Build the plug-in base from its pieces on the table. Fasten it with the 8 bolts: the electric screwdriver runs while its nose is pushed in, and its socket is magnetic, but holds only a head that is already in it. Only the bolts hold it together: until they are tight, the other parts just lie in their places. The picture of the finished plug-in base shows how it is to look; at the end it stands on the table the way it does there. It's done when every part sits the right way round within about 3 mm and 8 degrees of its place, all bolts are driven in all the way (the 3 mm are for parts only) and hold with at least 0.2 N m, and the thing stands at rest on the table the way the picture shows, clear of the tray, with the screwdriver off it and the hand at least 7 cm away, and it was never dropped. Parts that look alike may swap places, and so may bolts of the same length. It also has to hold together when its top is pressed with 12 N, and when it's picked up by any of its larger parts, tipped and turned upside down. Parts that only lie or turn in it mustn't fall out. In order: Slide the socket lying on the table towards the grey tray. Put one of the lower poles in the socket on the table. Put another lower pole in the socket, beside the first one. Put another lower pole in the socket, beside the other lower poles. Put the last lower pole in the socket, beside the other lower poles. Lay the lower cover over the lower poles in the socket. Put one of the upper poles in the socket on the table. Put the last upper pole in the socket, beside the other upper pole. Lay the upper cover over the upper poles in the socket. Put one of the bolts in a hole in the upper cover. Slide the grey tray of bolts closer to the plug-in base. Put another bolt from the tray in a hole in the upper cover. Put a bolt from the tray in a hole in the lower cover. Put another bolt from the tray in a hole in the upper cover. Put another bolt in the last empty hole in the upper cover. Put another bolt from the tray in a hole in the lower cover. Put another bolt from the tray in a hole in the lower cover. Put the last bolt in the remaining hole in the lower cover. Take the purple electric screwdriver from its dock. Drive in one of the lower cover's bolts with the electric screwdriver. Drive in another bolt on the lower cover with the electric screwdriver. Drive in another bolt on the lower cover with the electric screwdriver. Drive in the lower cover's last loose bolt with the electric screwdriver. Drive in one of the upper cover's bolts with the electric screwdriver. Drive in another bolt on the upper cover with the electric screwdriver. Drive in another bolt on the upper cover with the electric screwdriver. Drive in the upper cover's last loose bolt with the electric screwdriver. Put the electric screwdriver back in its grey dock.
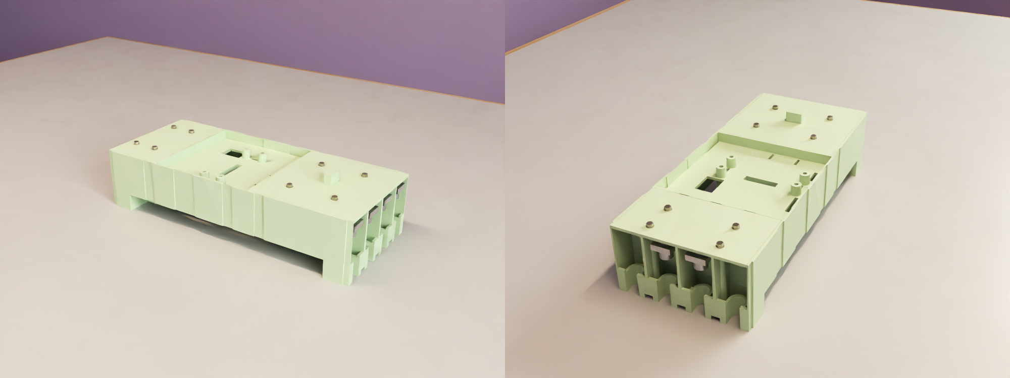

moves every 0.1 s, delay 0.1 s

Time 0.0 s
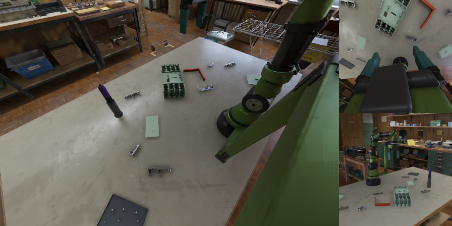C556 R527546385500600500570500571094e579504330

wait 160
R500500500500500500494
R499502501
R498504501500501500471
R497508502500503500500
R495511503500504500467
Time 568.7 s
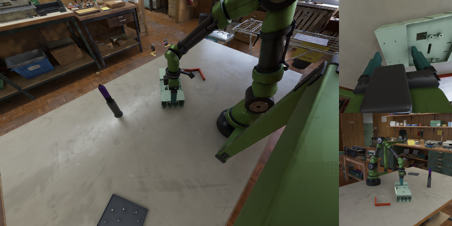C556 R509615359500600500491500600085e562508332

R500482500
R500489500
hold
R500499500
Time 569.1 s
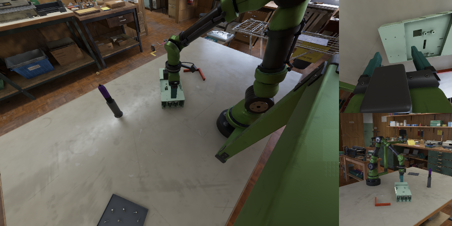C556 R509608359500600500491500600085e566507330

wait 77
R500500500500500500492
R500500499
R499500497501501501469
R497501495502503502500
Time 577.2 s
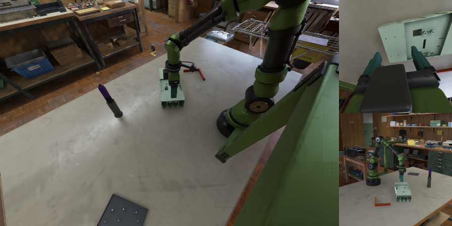C556 R509608359500600500491500600085e566507330

R495502494503504503460
R494501493503504503472
R494500492503505503469
R493501490504506503500
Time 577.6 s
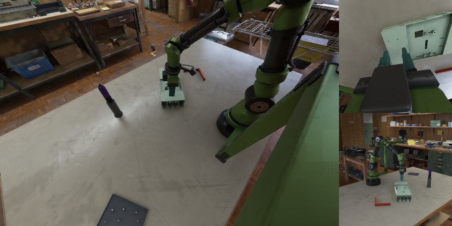C556 R507608356497600504496496600031e567506328

R492502488505507504500
R490503485506509506500
R487504481506511507500
R485503477506512509500
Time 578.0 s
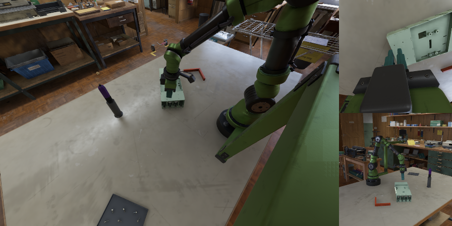C556 R503609351491599512508488599013e568506325

R485503475506513509500
R484503474506514510500
R484504473505514510500
R484504472504515510500
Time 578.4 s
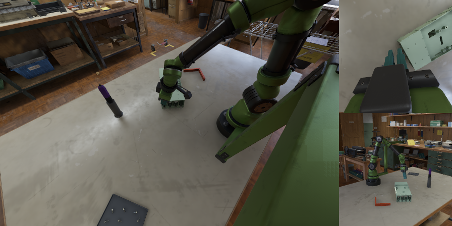C556 R496610340481595524528482594013e567506320

R483504470503515510500e487505489
R484505468502515510500
R484504467501516510500e484507492
R484504464499516509500e481508495
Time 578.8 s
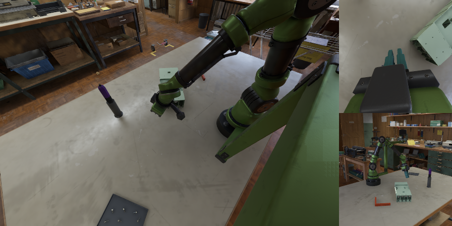C556 R489612327474590534551483585013e561508315

R483504462497516508500e479510496
R483505459495516507500e477512496
R483505459494516507500e476514496
R484505459493515505500e476515496
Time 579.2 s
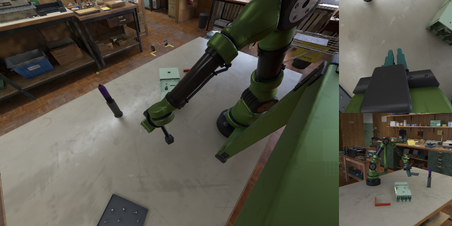C556 R482614310472588537571493570013e552512313

R485505459492515503500
R486505459491514502500e479517493
R488505459490514501500
R488505460489514499500e479519495
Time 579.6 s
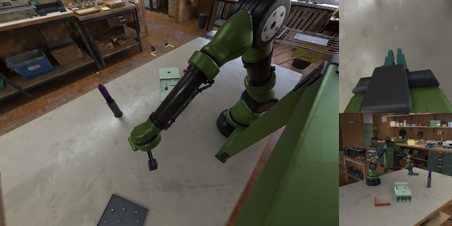C556 R475616292475591533585504552013e542520310

R489505459489513498500e478521497
R489506461489513498500
R490506460489513497500
R492506459489513496500e481525492
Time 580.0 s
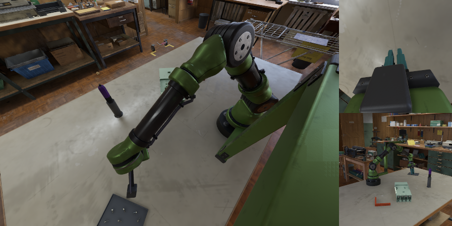C556 R470619274484596522594508532013e532529307

R494505460489513495500
R495504462489512495500e483527494
R495503463490511495500
R495503472492510496500e489523493
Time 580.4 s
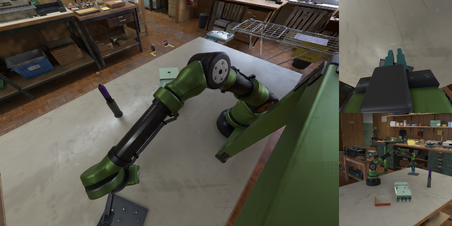C556 R468621256494599509599505512013e525540302

R498502479494507497500
R499501490497503498500
R500500496
hold
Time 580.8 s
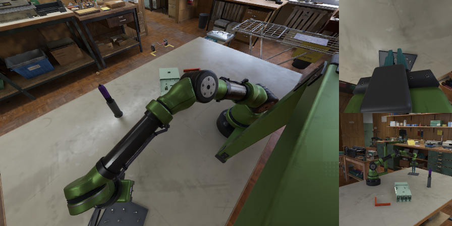C556 R466622247500600500600500500013e522548299

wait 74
R500500500500500500496
R500499499
R500498497500498500487
R500498493500495501500e498505498
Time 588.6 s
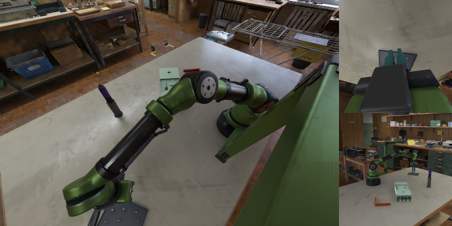C556 R466621247500600500600500501013e522548299

R500497489500492501500
R499496487501490501500e498510493
R498495485501488502500
R497496487500488502500e498510492
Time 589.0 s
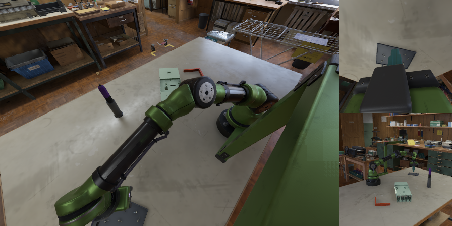C556 R466620242498600501599501514000e521551297

R497497490500489501500
R497501493500490500500
R497504494500490500500e498510495
R497507497500489499500
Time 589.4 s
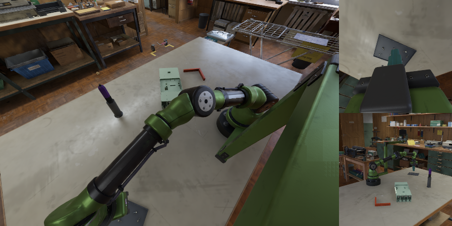C556 R465619238497600501595503531000e521554293

R498510498500489499500
R498512498499490499500
R497514499499491498500
R498515500500494499500
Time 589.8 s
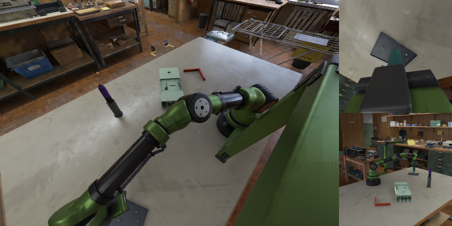C556 R464624237499600500589501545000e520559292

R500515500500497499500
R500512501
R500509500
hold
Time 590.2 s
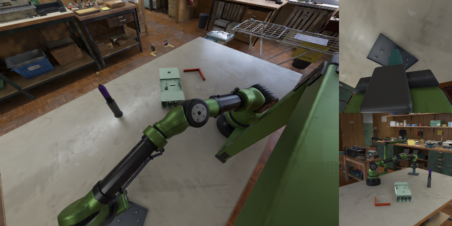C556 R464630237500600499587500549000e519563291

hold
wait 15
R500501500
R500502500
R500503501
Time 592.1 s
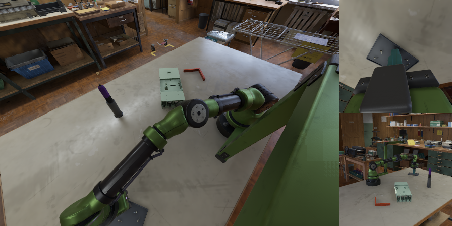C556 R463630237500600499587500549000e519563291

R500503501
R501503500
R502503498
R502502497
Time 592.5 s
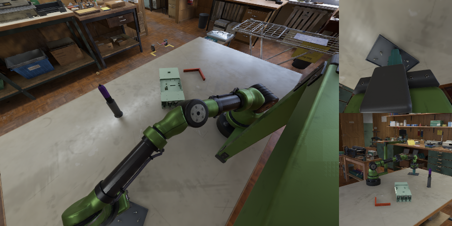C556 R464632237500600499587500549000e519564291

R503502495
R504502494
R504501494e500504498
R503501495
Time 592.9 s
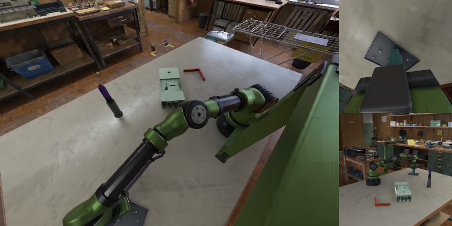C556 R465632235500600499587500549000e519564290

R502502496e499505500
R502502496
hold
hold
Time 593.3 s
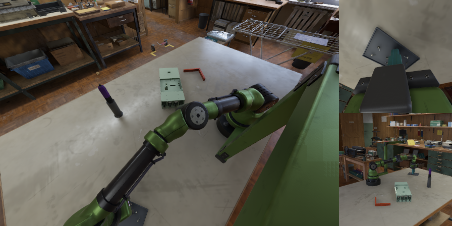C556 R466632233500600499587500549000e519566290

hold
hold
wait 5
R500501500
R500499500
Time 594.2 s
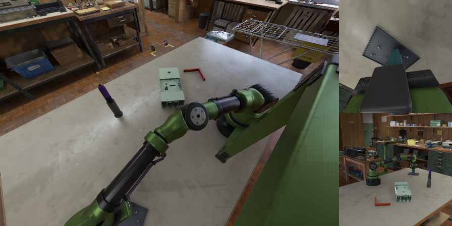C556 R466632233500600500587500549000e519566289

R500496501500500500514
R499491503500500500509
R498488505500500500513
R497489505
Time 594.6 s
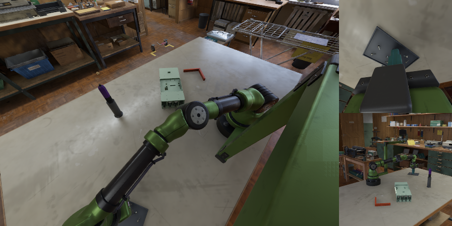C556 R466630234500600500587500549000e519565290

R497493505
R498496503
hold
hold
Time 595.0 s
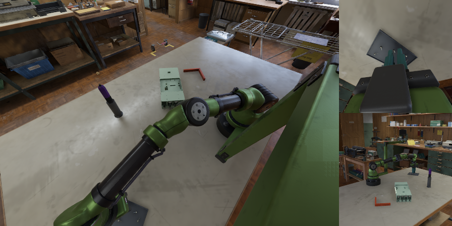C556 R465627236500600500587500549013e519563291

hold
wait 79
R500500499500499501497
R501500498499498502507
R501500498497496504490
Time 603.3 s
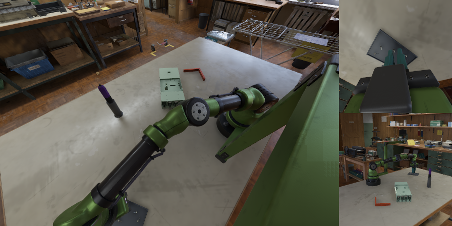C556 R465627235500600500587500550013e519563291

R502499496495493506500e494491523
R505499495494491507489
R508498495495490506500
R511498497499489502500
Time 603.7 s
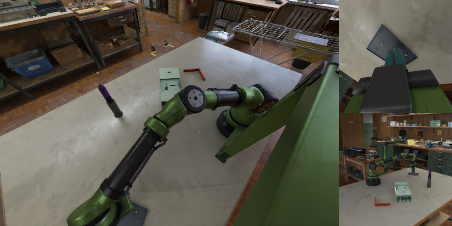C556 R466626234492599493581511557010e517559299

R513498498503490498500
R514499500506492495500
R512502502506494493500
R509506502505496494500
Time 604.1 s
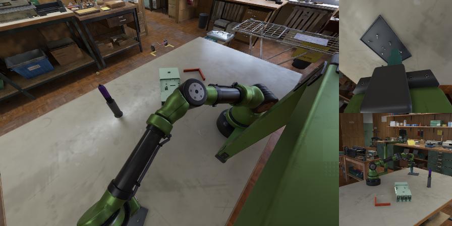C556 R471626233494600495572508569000e518556300

R505510502503498497500
R502510501502499499500
R500508501
R500505500
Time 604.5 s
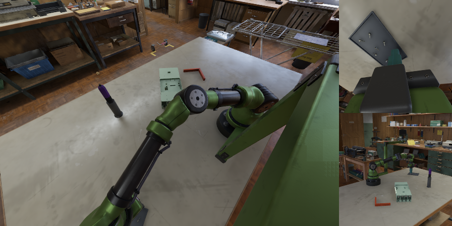C556 R474629234500600500569500572000e518559297

hold
R500501500
hold
hold
hold
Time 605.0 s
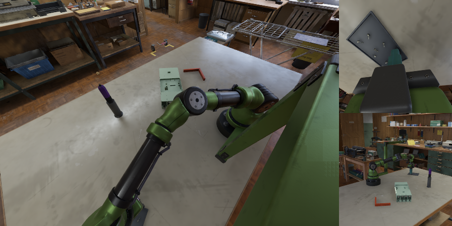C556 R474631234500600500569500572000e518559296

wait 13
R500501500
R500502500
R500503500
R499503500
R498502499
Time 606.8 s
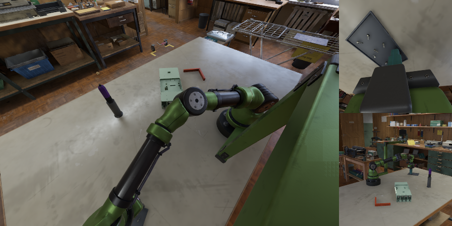C556 R474631234500600500569500572000e518560296

R496501498
R495500498
R494500498
R494500498
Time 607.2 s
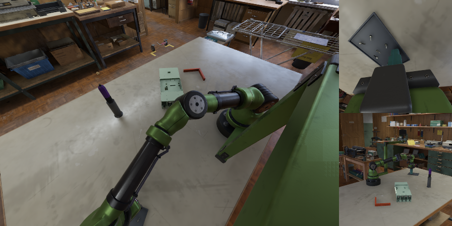C556 R472632233500600500569500572000e518561295

R494500499
R494500498
R494500498
R494500498
